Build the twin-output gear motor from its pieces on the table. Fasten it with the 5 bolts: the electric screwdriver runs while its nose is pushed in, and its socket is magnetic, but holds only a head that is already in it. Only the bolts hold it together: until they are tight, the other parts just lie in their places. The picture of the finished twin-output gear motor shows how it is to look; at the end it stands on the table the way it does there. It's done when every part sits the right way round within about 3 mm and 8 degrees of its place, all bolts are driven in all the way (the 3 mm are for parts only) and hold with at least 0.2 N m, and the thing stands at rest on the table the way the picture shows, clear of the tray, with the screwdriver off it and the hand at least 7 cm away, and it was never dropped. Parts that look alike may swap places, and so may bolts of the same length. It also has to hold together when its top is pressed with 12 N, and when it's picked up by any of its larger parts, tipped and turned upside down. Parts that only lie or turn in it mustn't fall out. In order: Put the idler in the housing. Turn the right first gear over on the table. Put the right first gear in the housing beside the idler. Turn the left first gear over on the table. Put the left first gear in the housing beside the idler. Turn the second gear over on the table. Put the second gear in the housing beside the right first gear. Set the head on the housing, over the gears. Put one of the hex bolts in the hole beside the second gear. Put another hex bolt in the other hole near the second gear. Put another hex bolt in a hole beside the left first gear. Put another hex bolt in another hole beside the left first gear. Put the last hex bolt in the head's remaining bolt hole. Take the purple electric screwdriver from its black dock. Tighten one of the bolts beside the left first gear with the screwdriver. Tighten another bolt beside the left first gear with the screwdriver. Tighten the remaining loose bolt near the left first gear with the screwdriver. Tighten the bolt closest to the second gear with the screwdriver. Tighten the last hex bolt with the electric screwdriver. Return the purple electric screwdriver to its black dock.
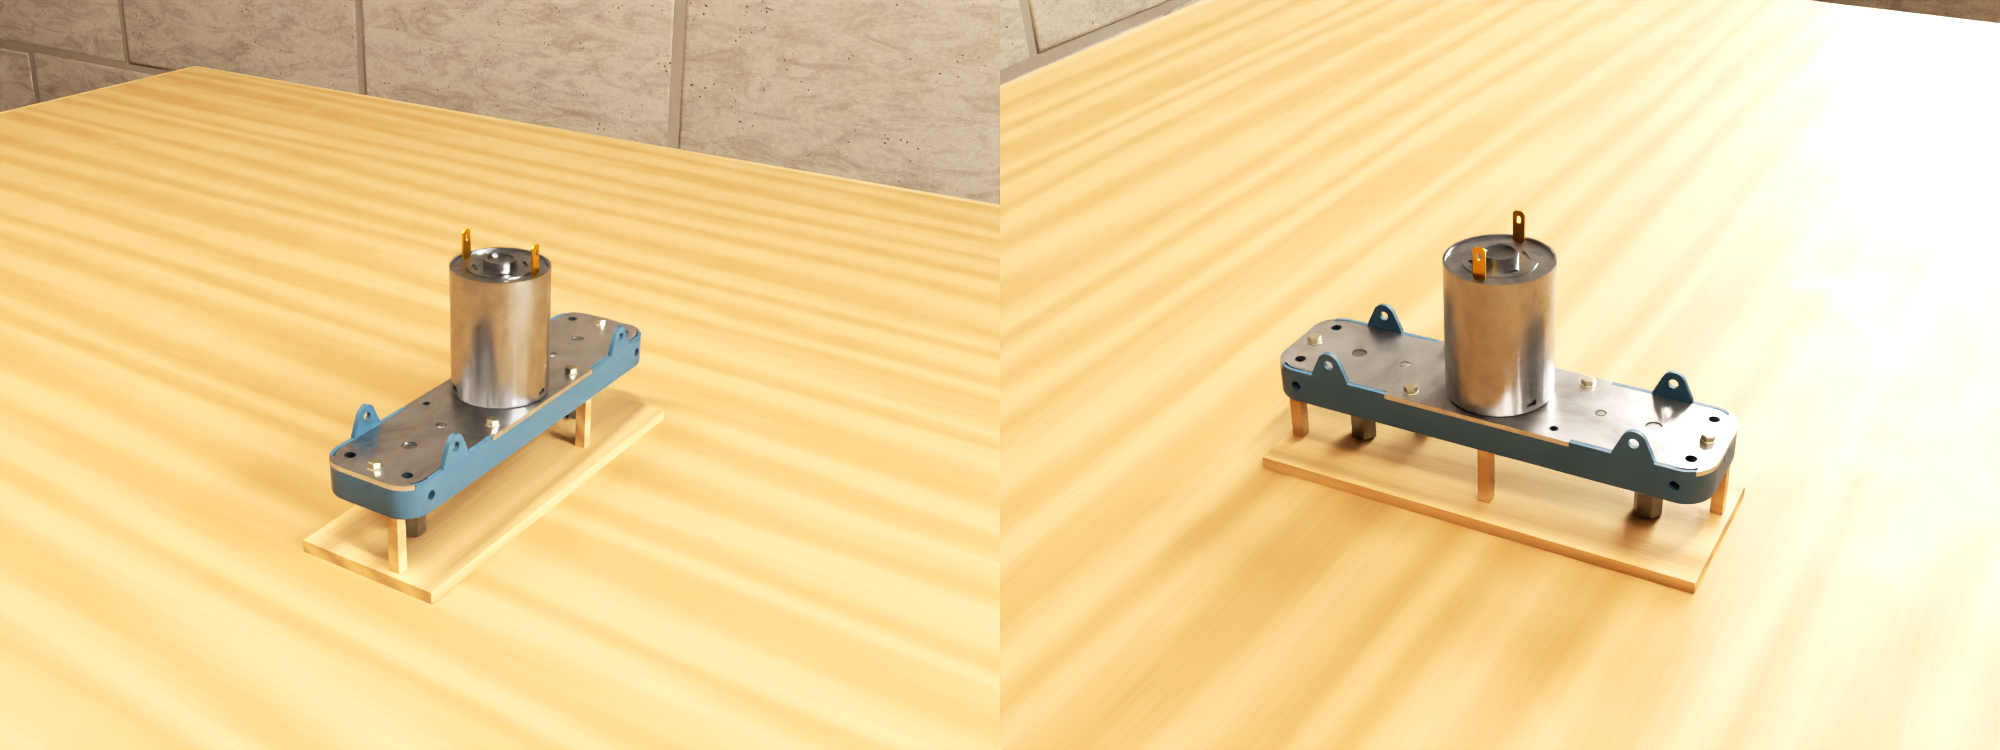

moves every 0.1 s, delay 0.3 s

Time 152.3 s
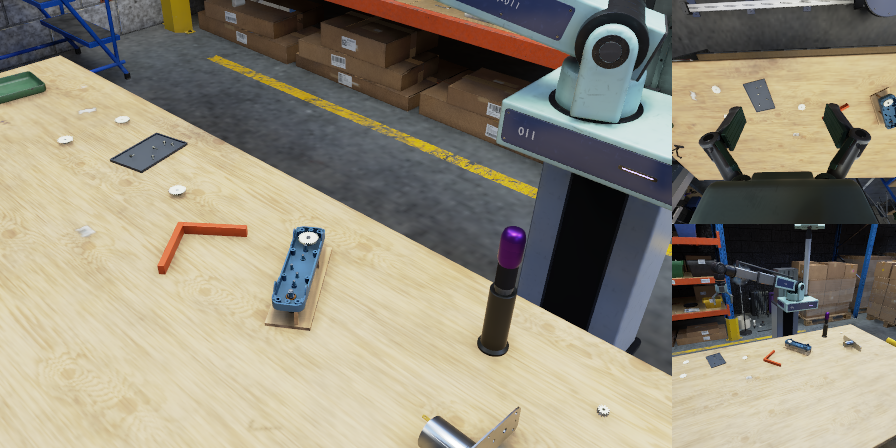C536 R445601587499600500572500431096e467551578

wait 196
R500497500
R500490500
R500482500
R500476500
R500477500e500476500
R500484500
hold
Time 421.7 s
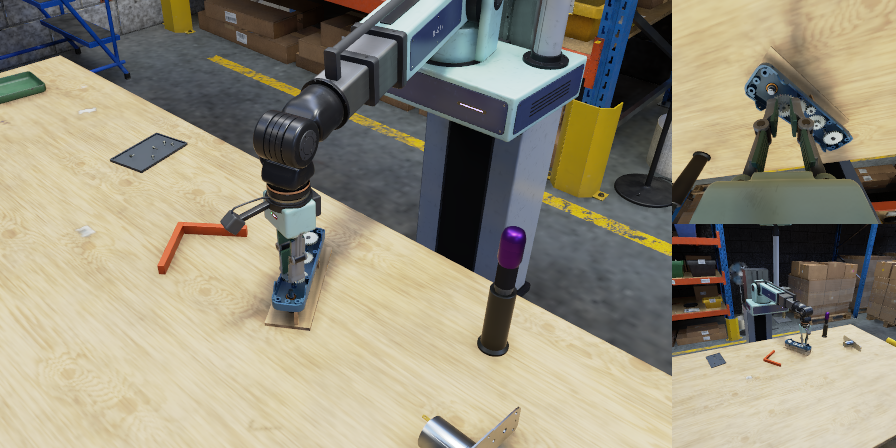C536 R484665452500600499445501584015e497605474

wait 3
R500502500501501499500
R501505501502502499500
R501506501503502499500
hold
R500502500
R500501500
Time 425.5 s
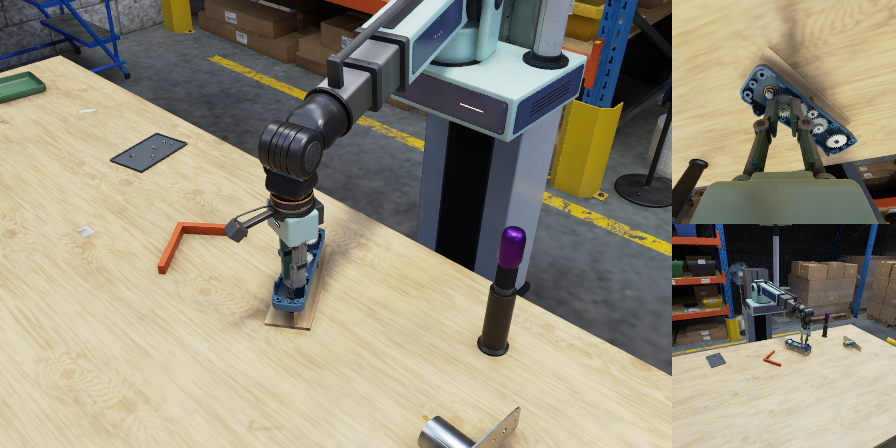C536 R484668452498600501447498585015e498607473

R500499500500516500500
R500500500499520500500
R500500500499522500500
R500500500499522500500
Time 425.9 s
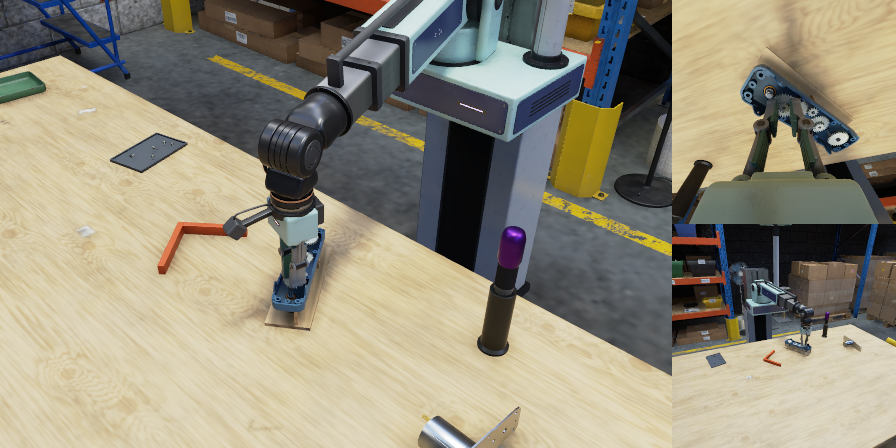C536 R484667452498600502452498588015e498607473

R500500500500522500500
R500500500500522500500
R500500500499522500500
R500500500499522500500
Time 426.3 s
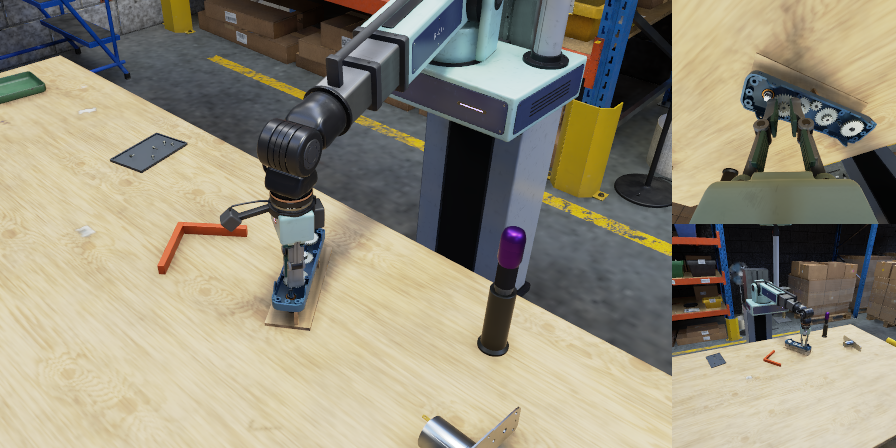C536 R484667452499600501476499597015e498607473

R500500501499522499500
R500500501500522499500
R500500500500522500500
R500500500499522500500
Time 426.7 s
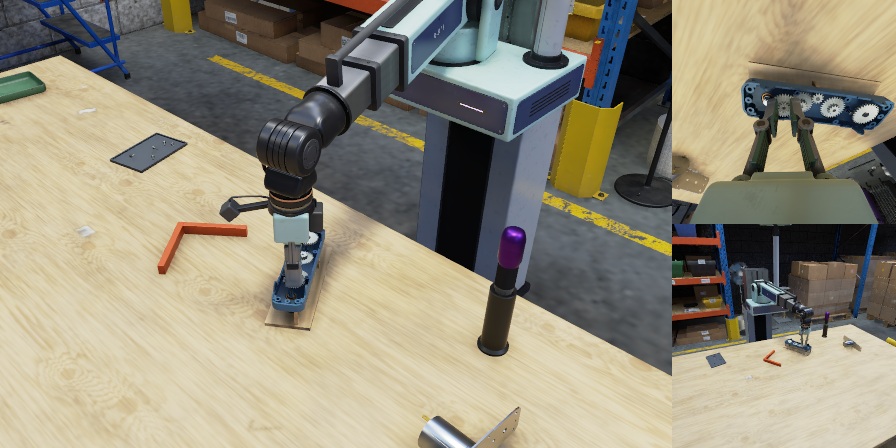C536 R484667452499600500505500600015e497607474

R500500500499522500500
R500500500499522500500
R500500500500519500500
R500500500500512500500
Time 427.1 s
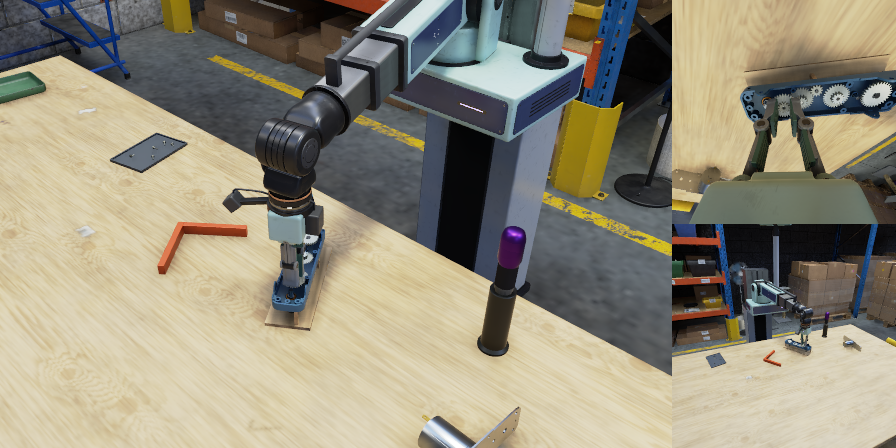C536 R484667453500600500527500596015e497607474

hold
hold
hold
hold
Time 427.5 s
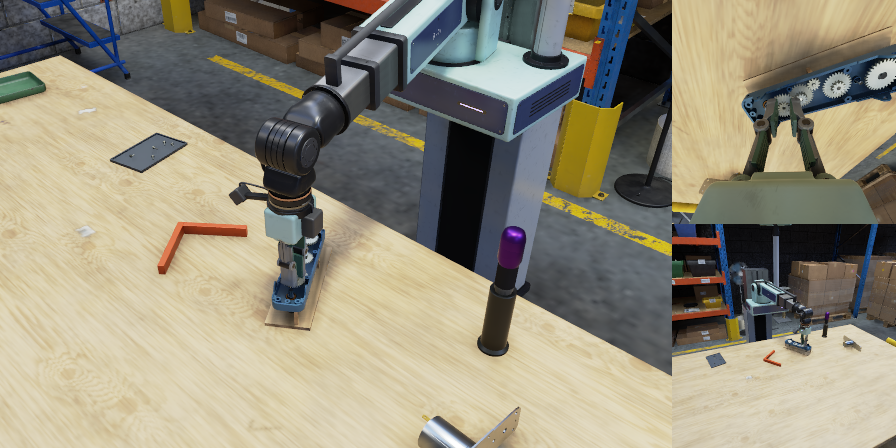C536 R484667453500600500546500589015e497607474

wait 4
R500500500498500500500
R500501501495500501500
R500501501495500501500
R500502501
R500502500498500500500
hold
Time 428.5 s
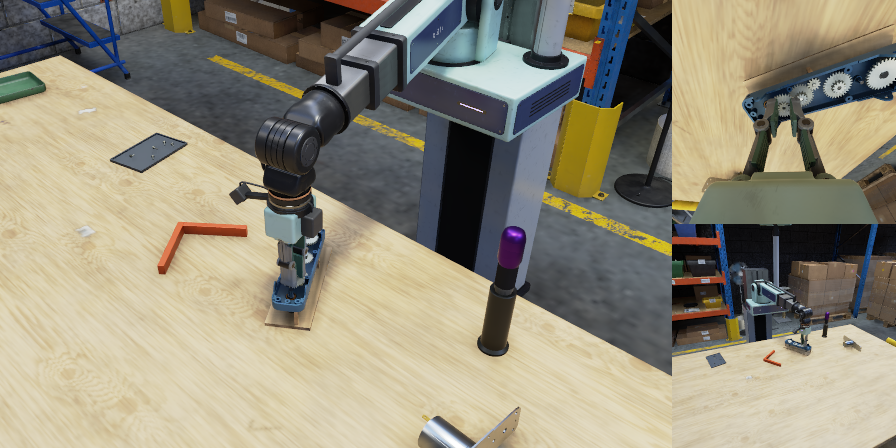C536 R484667453500600498546502589015e497607475

R500500500500500500500
hold
hold
hold
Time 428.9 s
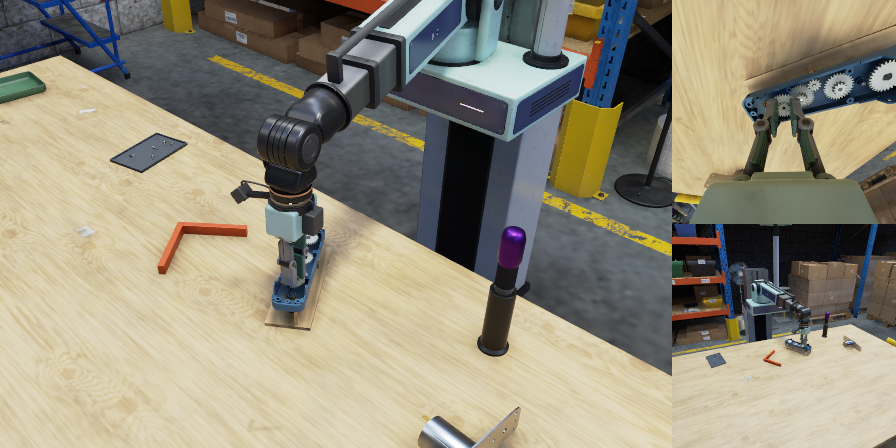C536 R484667453499600494546506589015e498607477

hold
hold
hold
R500499500
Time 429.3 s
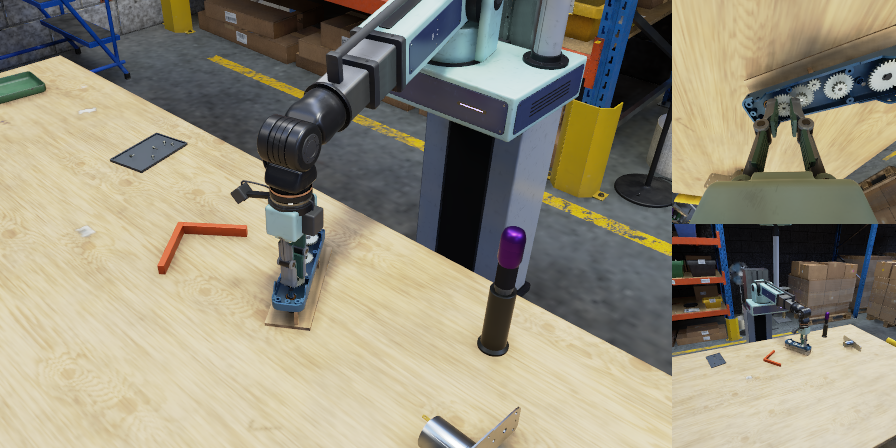C536 R484667453499600495546505589015e498607477

R500499500501505500500
R500499500501512500500
R500500500501518499500
R500500500501521499500
R500500500501522499500
